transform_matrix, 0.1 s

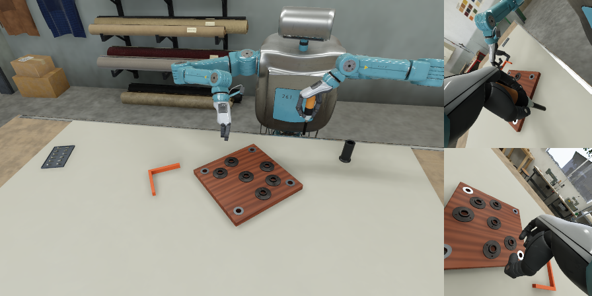R 494 -279 904, 1 0 -100, 98 18 1, 23, tips 17 20 107, 17 73 107, 6 44 74. L 401 26 976, 9 1 -100, -17 99 -1, 22, tips 15 -22 124, 25 -60 126, 6 -58 125. Base. Camera 1351 -119 1550, -76 -16 -63, -18 98 -3
right matrix: -0.181 0.983 0.010 0.494 0.984 0.181 0.003 -0.279 0.002 0.010 -1.000 0.904; gripper: 0.023; thumb: 0.017 0.020 0.107; index: 0.017 0.073 0.107; middle: 0.006 0.044 0.074
left matrix: -0.981 -0.170 0.089 0.401 -0.171 0.985 0.005 0.026 -0.088 -0.010 -0.996 0.976; gripper: 0.022; thumb: 0.015 -0.022 0.124; index: 0.025 -0.060 0.126; middle: 0.006 -0.058 0.125
base: 0.000 0.000 0.000

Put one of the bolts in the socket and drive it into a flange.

right matrix: -0.180 0.984 0.010 0.494 0.984 0.180 0.004 -0.279 0.002 0.011 -1.000 0.904; thumb: 0.016 0.021 0.107
left matrix: -0.981 -0.170 0.089 0.400 -0.171 0.985 0.007 0.026 -0.088 -0.009 -0.996 0.976; gripper: 0.007; thumb: 0.016 -0.034 0.122; index: 0.023 -0.053 0.124; middle: 0.006 -0.054 0.123
base: 0.000 -0.058 0.000
